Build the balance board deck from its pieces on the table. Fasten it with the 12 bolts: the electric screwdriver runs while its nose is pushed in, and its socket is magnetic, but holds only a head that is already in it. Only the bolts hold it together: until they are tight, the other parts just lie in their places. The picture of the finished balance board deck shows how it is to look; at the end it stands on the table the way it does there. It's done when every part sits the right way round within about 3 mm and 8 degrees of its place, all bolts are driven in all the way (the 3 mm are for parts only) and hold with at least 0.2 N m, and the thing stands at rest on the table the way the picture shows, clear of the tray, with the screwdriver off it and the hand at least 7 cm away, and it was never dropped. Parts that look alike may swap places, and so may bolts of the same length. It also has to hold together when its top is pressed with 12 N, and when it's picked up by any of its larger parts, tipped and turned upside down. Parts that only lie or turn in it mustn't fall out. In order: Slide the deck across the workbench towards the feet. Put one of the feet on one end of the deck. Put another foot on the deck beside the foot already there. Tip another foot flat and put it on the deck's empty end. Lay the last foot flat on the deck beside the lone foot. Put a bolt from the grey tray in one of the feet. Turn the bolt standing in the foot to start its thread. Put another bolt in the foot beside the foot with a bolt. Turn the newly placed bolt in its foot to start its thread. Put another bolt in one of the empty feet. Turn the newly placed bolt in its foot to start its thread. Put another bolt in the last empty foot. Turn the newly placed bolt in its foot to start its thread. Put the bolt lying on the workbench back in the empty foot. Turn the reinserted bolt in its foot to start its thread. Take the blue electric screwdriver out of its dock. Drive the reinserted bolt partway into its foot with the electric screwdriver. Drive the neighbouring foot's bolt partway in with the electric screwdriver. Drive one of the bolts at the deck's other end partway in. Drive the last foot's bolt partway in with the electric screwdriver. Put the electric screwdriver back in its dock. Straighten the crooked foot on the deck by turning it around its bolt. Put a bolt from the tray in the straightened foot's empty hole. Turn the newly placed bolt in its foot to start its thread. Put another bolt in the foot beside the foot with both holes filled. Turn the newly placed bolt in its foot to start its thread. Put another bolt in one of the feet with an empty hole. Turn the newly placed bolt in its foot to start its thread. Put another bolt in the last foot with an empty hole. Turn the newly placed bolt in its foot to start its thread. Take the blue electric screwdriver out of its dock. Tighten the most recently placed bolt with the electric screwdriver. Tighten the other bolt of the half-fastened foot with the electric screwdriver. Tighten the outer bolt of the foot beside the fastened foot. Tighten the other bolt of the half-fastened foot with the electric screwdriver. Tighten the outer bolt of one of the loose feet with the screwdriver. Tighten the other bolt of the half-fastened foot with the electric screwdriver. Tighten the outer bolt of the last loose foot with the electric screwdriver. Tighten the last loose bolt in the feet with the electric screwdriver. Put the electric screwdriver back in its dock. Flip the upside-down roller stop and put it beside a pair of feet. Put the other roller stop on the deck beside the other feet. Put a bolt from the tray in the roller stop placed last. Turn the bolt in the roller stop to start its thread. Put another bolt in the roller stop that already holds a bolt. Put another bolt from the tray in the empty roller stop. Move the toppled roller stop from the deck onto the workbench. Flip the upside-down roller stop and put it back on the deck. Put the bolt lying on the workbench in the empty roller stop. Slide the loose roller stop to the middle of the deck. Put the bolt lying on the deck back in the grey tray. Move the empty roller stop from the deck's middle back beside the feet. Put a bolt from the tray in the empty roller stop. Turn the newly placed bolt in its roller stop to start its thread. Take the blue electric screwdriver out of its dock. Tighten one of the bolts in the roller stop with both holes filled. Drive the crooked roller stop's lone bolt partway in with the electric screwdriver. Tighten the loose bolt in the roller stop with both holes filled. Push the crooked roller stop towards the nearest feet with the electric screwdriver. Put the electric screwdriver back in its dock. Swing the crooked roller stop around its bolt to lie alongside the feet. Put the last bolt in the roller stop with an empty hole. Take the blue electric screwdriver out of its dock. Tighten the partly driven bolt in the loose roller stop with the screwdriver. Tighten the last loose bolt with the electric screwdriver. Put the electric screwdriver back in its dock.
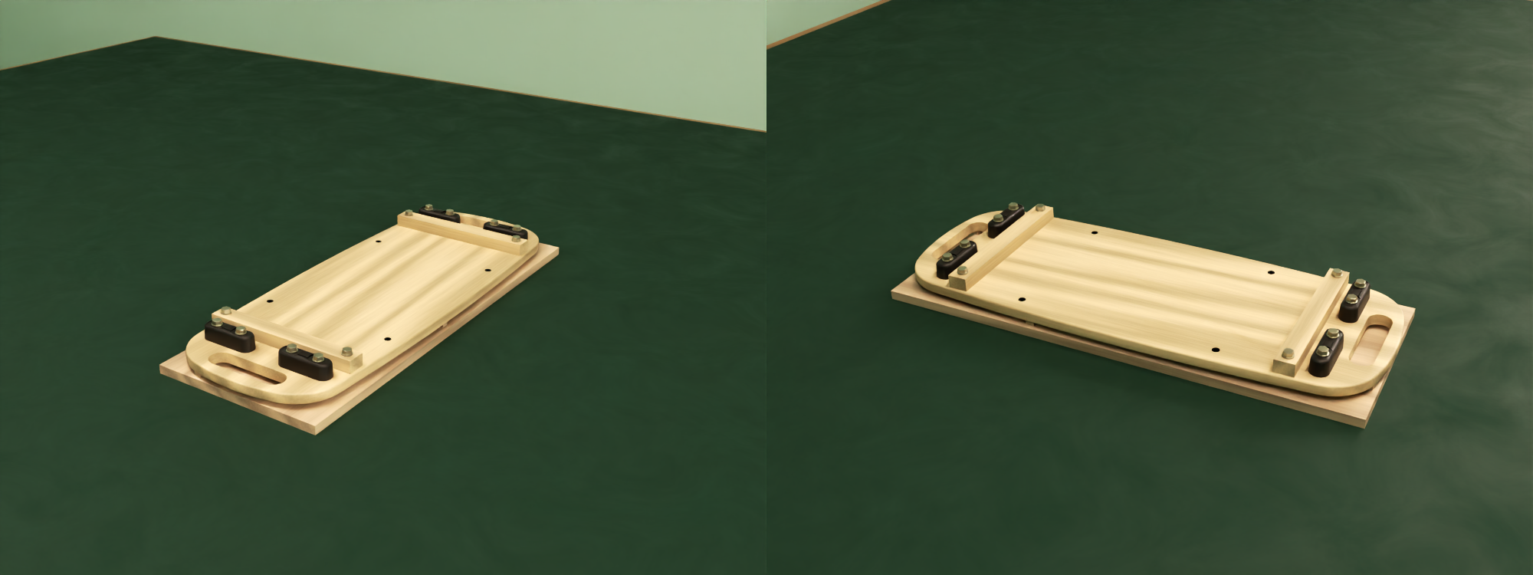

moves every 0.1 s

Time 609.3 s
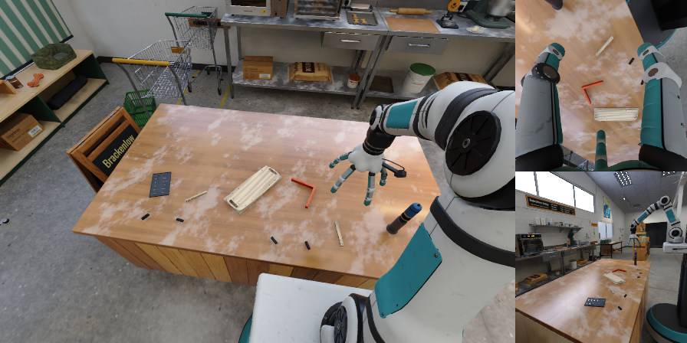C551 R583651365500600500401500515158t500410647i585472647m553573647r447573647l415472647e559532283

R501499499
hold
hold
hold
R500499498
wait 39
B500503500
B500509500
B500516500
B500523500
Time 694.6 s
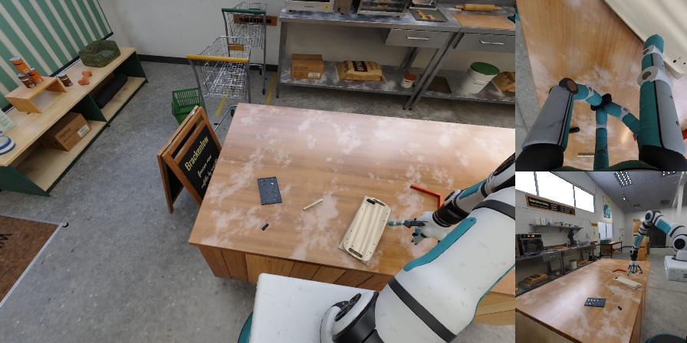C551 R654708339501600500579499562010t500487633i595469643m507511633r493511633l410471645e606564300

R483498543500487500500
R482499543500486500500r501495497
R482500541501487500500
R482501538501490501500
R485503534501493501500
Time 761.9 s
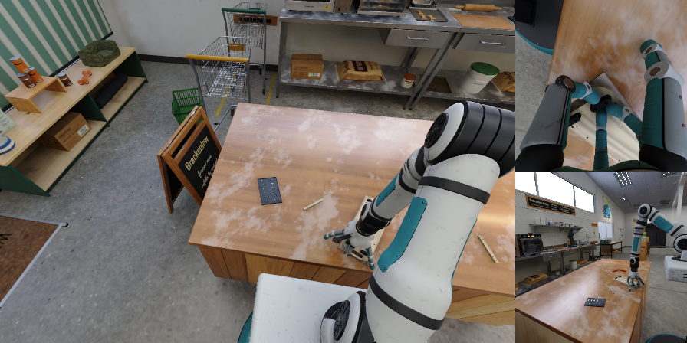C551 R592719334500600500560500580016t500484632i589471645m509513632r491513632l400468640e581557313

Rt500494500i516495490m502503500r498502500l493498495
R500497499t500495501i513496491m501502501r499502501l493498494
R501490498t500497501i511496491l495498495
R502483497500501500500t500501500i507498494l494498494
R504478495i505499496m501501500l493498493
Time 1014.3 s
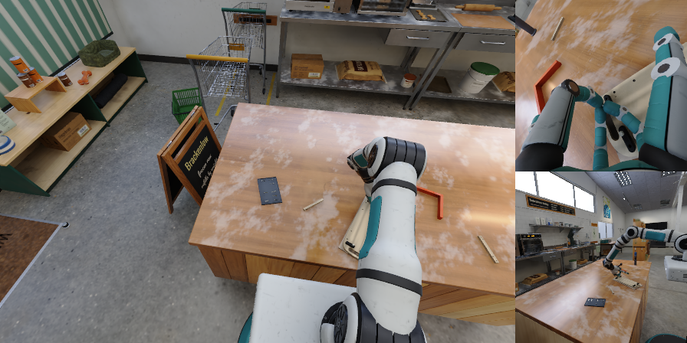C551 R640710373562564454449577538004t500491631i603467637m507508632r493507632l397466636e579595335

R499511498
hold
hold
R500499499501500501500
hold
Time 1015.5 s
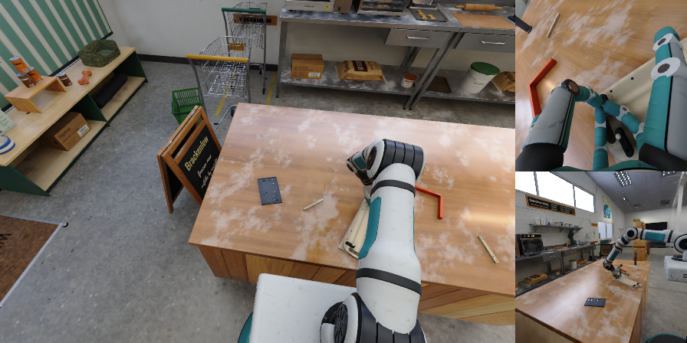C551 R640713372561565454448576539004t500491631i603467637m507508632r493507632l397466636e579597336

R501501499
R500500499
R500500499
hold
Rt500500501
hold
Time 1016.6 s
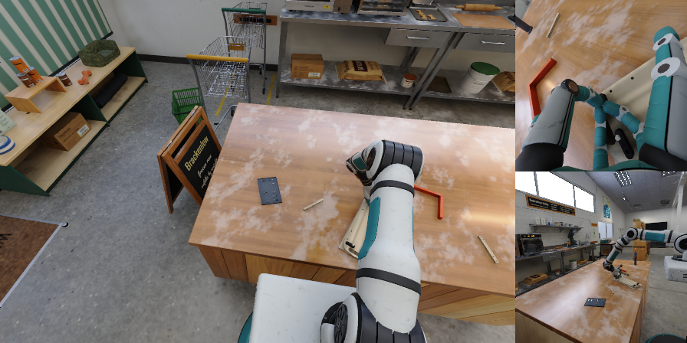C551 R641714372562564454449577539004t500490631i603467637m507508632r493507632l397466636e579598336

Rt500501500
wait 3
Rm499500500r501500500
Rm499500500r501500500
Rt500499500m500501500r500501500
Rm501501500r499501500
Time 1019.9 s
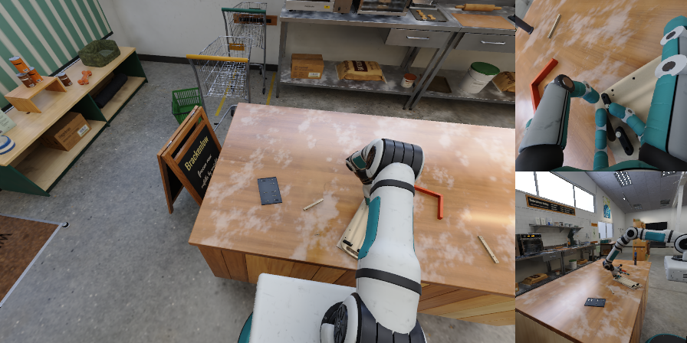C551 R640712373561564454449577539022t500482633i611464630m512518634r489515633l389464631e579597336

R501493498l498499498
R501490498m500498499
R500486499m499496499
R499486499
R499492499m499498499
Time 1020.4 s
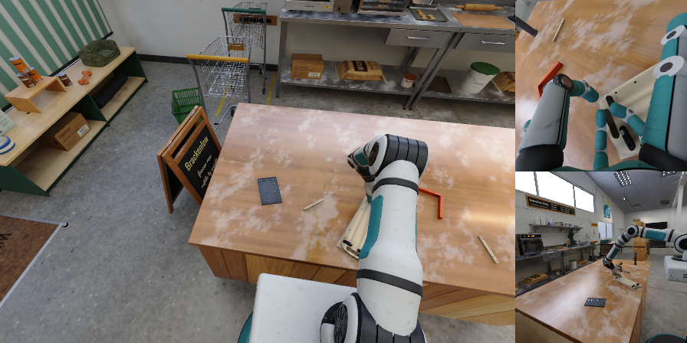C551 R640707373562564454449577539024t500480633i613463629m512517633r489516633l387463629e578592335

R500497499
hold
hold
hold
R500499499500500502500t500502500m499499500r501499500
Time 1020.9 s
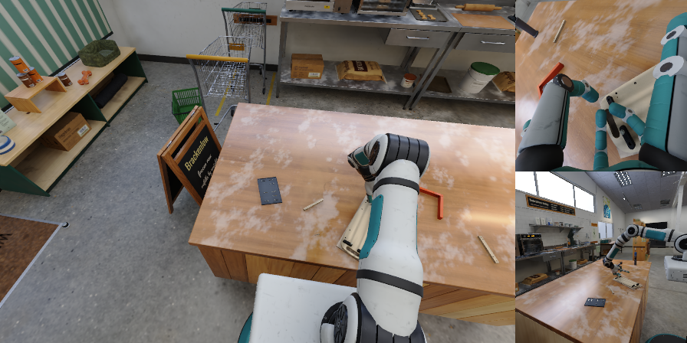C551 R640706372562564454449577539023t500480633i613463629m512516633r489516633l387463629e578592335

R500498500504497511500t500502499m499499499r501499499
R500497501510494521500t500507495i498501502m496494496r504494496l503501503
R500496501513493526500t500513490i495502504m492489491r508490491l505502504
R500497501513492527500t500515489i494502505m491488490r509488490l506502505
R499497501513490526500t500509494i494502505m494492494r506492494l506502505
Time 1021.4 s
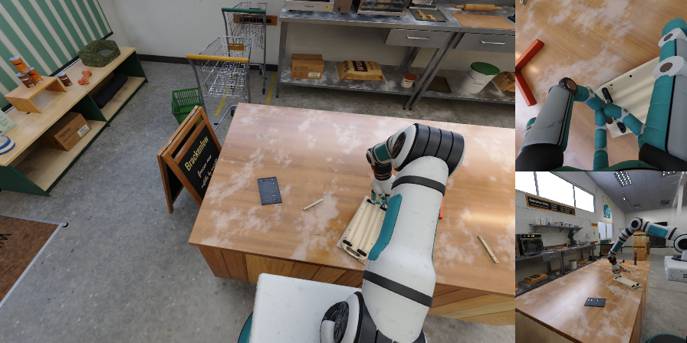C551 R639706374538588472422547542001t500493624i608465633m506508626r494507626l392465632e584578327

R499497502512487525500t500490508i504498496m503506506r496506506l496499497
R498497503510483522500t500490508r496507507
R498498503509479519500i506498495
R497500504508478515500
R496503506506481511500
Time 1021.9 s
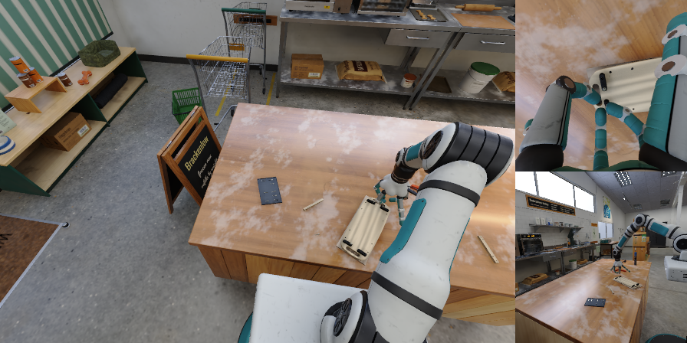C551 R637706376509599493403510520015t500484632i613463629m509513632r491512632l388464630e592572319

R496504505504486507500
R497503503503491504500
R498501500502495502500
R499500499
hold
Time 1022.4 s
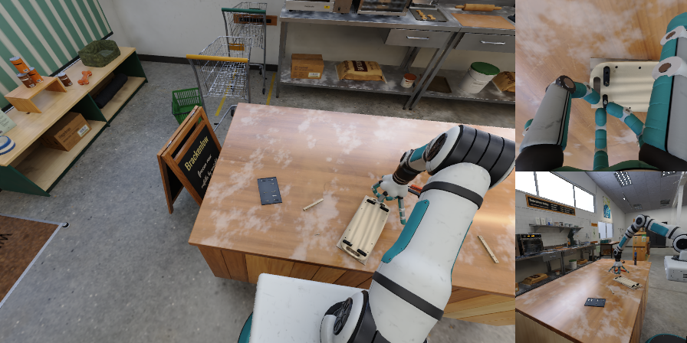C551 R635708379500600500400500501016t500484632i613463629m509513632r490513632l388464630e594573318

hold
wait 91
R500500498500495501500
R502504494501481502500
R504508491502470502500
R505509489503466502500
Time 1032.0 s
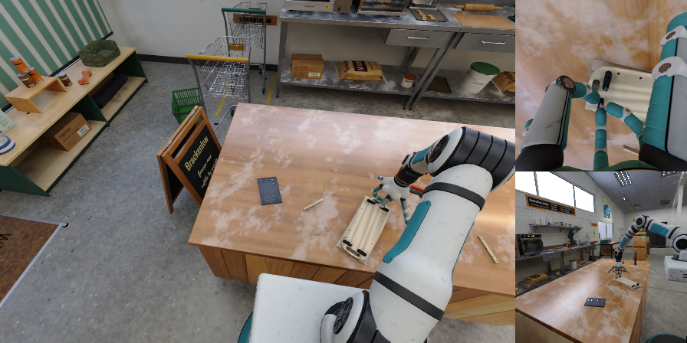C551 R636710377498600501403498477016t500484632i613463629m509513632r490513632l388464630e596574318

R503509491503471502500
R502508494502483501500
R500506497501494500500
R499503499
hold
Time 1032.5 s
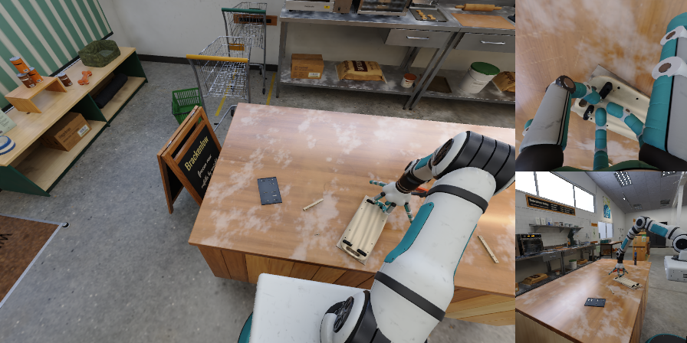C551 R637714374496600503413498450016t500484632i613463629m509513632r490513632l388464630e598576317

hold
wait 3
R500501500
R500503500
R500503499
R500502499
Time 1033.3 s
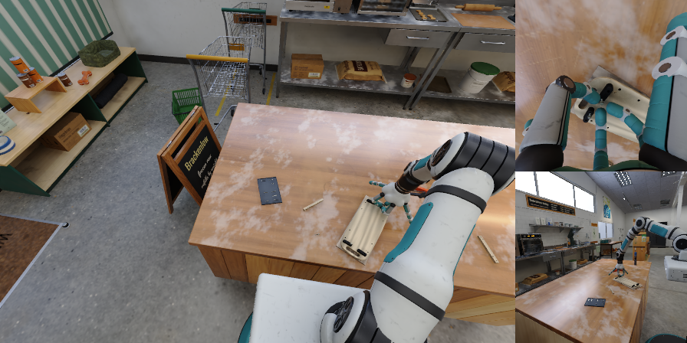C551 R637715374496600503413498451016t500484632i613463629m509513632r490513632l388464630e598577318

R500501499
hold
Rt500501500m499499500r501499500
Rt500505500m498496500r503496500
hold
Rt500505500m497496500r503496500
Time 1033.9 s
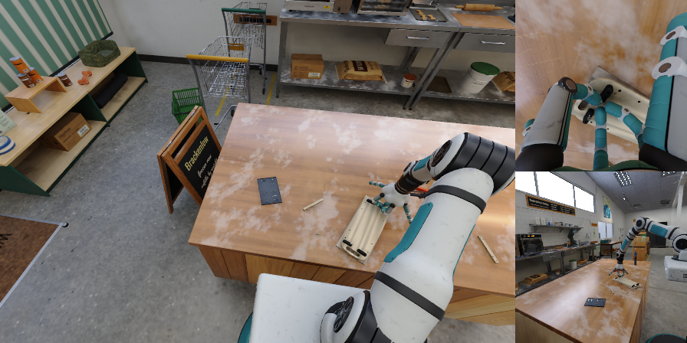C551 R637716374496600503413498451010t500487632i613463629m508511632r492510633l388464630e598577318

Rt500505500m497496500r503496500
Rt500505500m497496500r503496500
Rt500505500m497496500r504496500
Rt500500499m499499499r502499499
R499500499t500501498i498501502r502499497l502501502
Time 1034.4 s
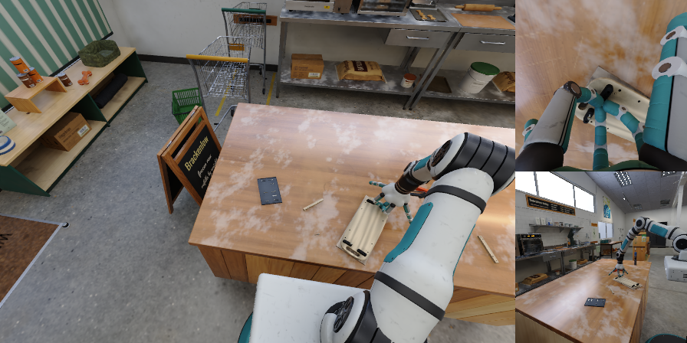C551 R637715375496600503413498451002t500492633i613463629m507508634r494507634l388464630e598577318

Ri497501503m498499497l504501503
Rt500501499l505501504
Ri497501502r502500499
Rm499499499l503501502
Ri499500501r501500500l502501502
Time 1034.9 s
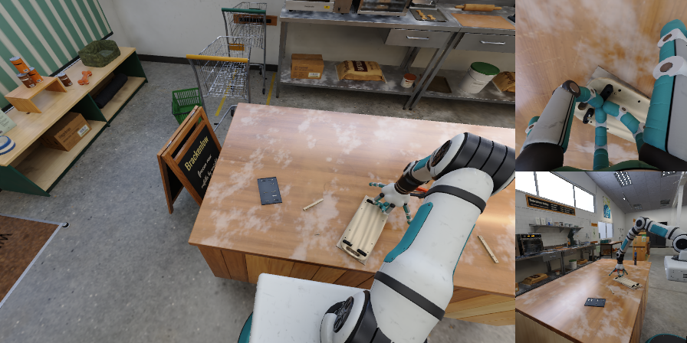C551 R637716374496600503413498451002t500491632i608465633m506508633r495507632l394465634e598577318

Ri497501502
Rr500499500
R500499499500502500500i498501502
R500500499499520500500i499500501
R500500500499540501500
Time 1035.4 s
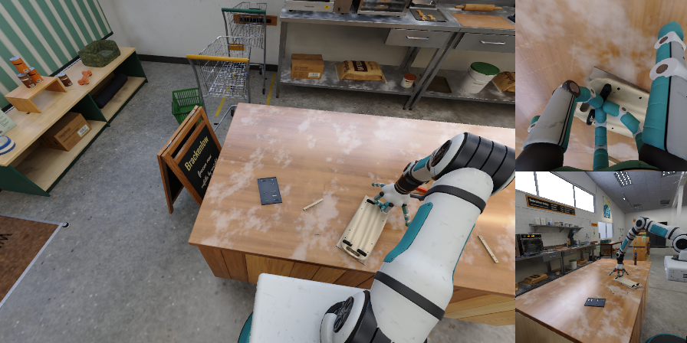C551 R637716374496600503405497469002t500491632i606465635m506508633r494507632l394466635e598577318

R499500499498551502500i499500500m500499499
R499499499498553502500
R499499499498553501500
R500500499498554501500
R500500499498554502500
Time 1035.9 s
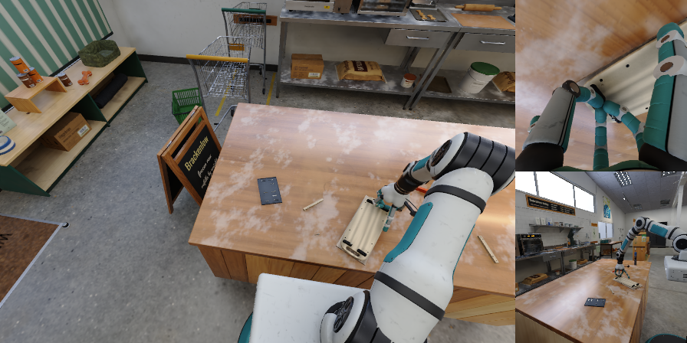C551 R637716374496600504423495563002t500492632i606465635m507508633r495507632l394466635e598577318

R500499499498553502500i500500501
R499499499498553502500t500501499
R499500499498553502500
R499500499498553502500i501500499
R499500499498554502500i502499498
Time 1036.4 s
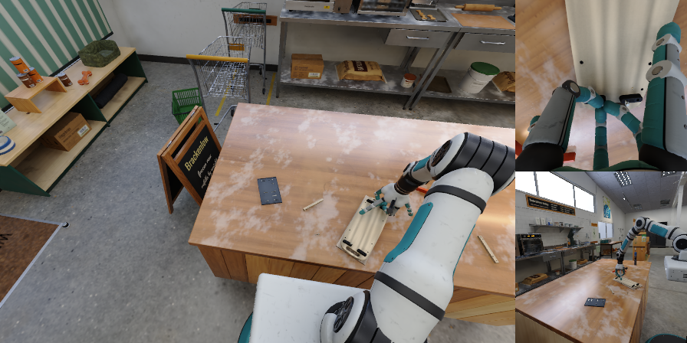C551 R637716374496600504511497599002t500492632i606465635m507508633r495507632l394466635e598577318

R499499500498554502500m498499499
R499499500498553502500
R500500499498553502500
R500500499498553502500
R500500499498554502500
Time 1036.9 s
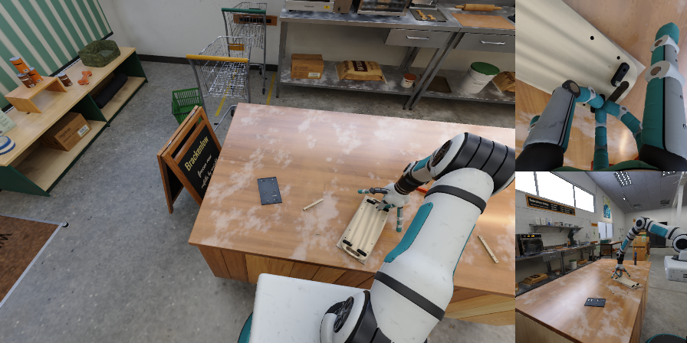C551 R637716374496600504590502544002t500492632i606465636m507508633r494507632l394466635e598577318

R499499499498554502500
R499499499498553502500
R500499500498553502500
R500500500497553502500
R500500500497553501500
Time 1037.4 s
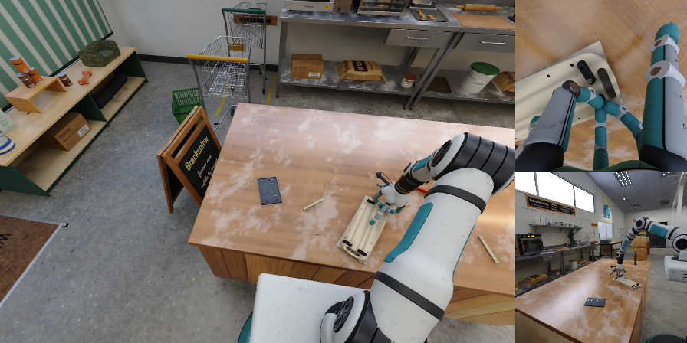C551 R637716374496600503585505448002t500492631i606465636m506508633r494507632l394466635e598577318

R500500500498554501500r501500499
R499499499498554501500
R500499499498553502500
R500499499498553502500r500499500
R500500499498553502500
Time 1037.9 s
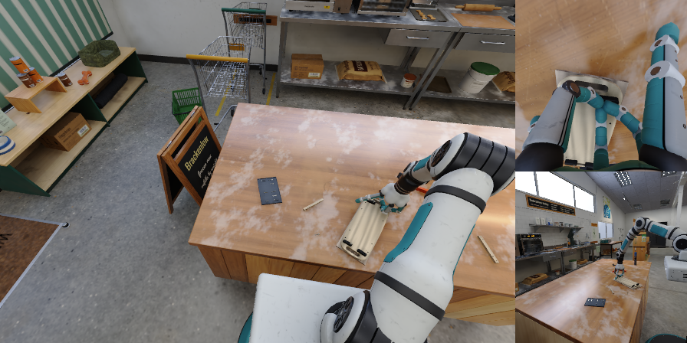C551 R637716374496600503502503400001t500492631i606465636m506507632r495507632l394466635e598577318

R499500499498551501500
R499499499499534501500i501500499r500499500
R500498500500510500500t500499500i501500500m500501500r500501500
R500497500501483499500
R499496500501462498500t500498500m501501500r499502500
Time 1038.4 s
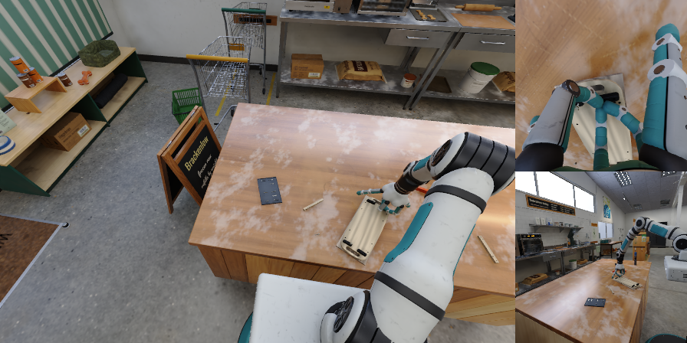C551 R637715374496600504481503402003t500491631i605466636m506508632r495508632l394466635e598577318

R499495500502451498500i501500500m501501500
R500493500502448499500t500496500m502503500r498503500l499500499
R501492499502448499500t500493501i504499497m504506500r496505500l496499497
R500492499502448498500t500498501i505498496m501501500r499501501l495498496
R499492499502448498500t500497501i504499496m502503500r498503501l495498496
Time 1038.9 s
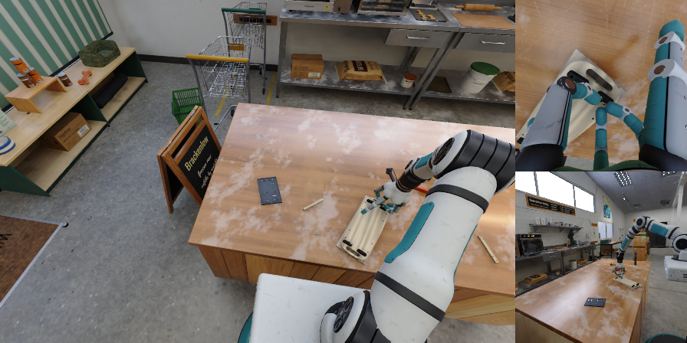C551 R637712375496600503570505429013t500486632i609464633m509512632r492511632l390464632e597575317

R499493500502448498500t500498500i504499496l497499497
R499495500502449498500i503499497r498502500
R498497500501449498500r499501500
R498497500501448498500l497499497
R498497501501448499500i501500499
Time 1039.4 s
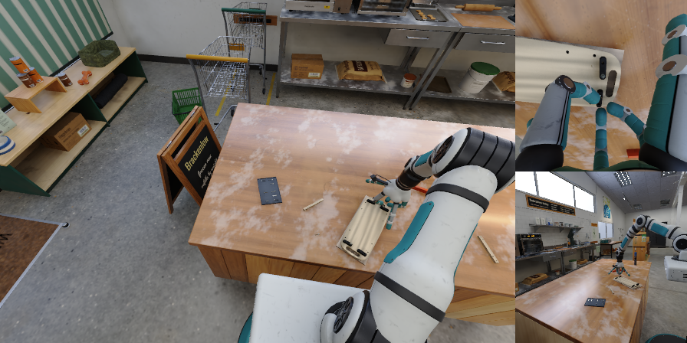C551 R637710375497600503598502518017t500483632i612464630m510513632r491513633l389464631e596574317

R499497501501448499500
R499498501501448498500
R499498502501448498500
R498498502501448499500
R498498501501449499500
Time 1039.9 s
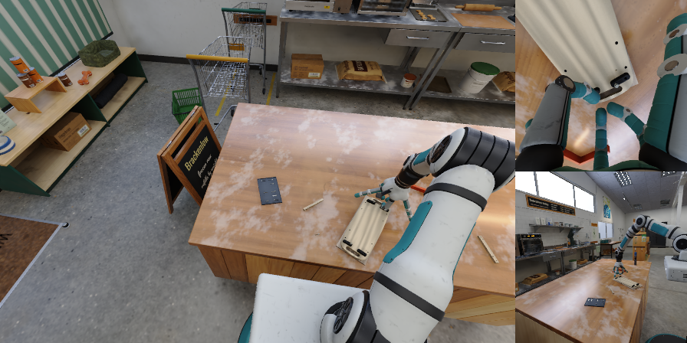C551 R636709376497600502541499591017t500483632i613464629m510513632r491513633l388464630e596574317

R499497501501449498500
R499497501501448498500
R499498502500448499500
R498498502500448499500
R498498501500448499500
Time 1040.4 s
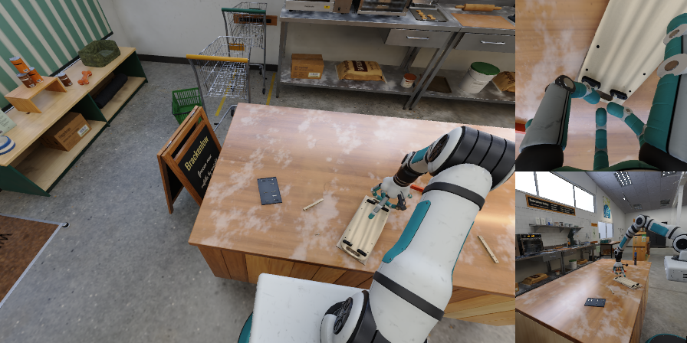C551 R636709377499600501456499590017t500483632i613464629m510513632r491513633l388464630e595574318

R498497501500448499500
R499497501500449499500
R499497501500453499500
R498498500500459499500
R499498500500471500500
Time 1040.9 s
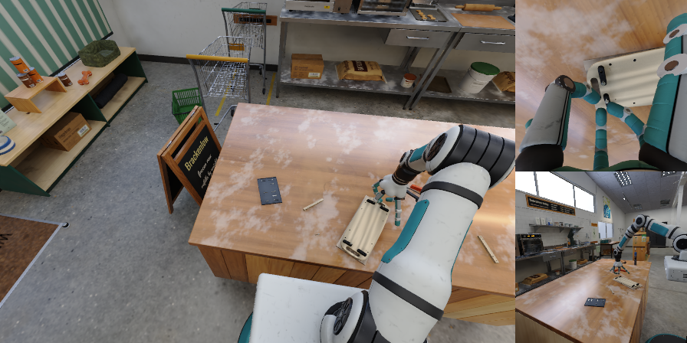C551 R635708378500600500402500521017t500483632i613464629m510513632r491513633l388464630e594573318

R499498500500482500500
R500499500500491500500
hold
hold
hold
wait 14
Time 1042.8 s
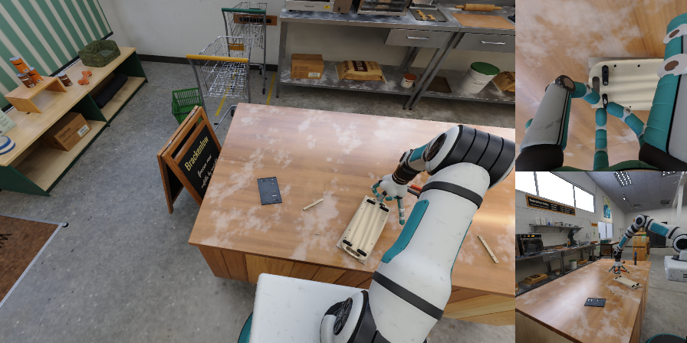C551 R635708379500600500400500504017t500483632i613464629m510513632r491513633l388464630e594573318

R500499499500499500500m499500500l499500499
R502502495501487501500l498499498
R504507491502472502500
R505510489503465502500
R505510490503465502500l499500499
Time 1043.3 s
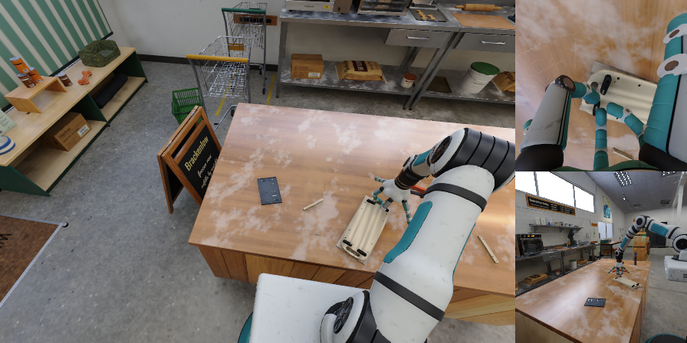C551 R636711375497600502407498465017t500483632i613464629m509513632r491513633l387463629e596574317

R504508493503476501500
R502507497502490500500
R500504498500497500500
R499501499
hold
hold
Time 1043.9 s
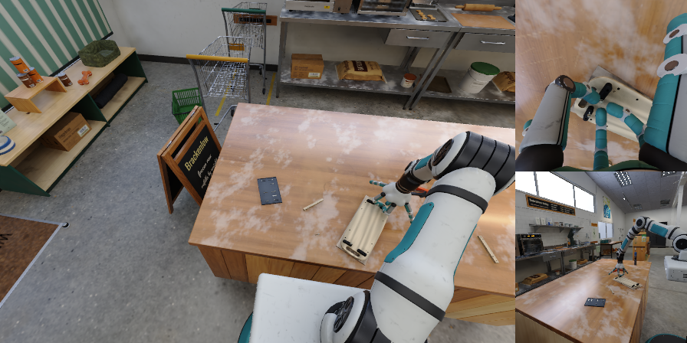C551 R637714374496600503413498450017t500483632i613464629m509513632r491513633l387463629e598576317

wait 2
R500501500
R500502500
R500503500
R499503499501501499500
hold
